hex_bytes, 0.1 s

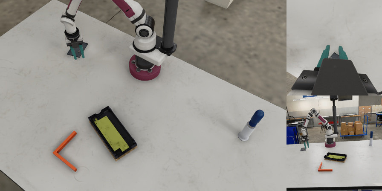R -343 1028 956, 1 100 -2, -97 0 -25, 30. Camera 1086, 0 83 56, 100 0 0

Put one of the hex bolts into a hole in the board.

71D83080B8178048469F4
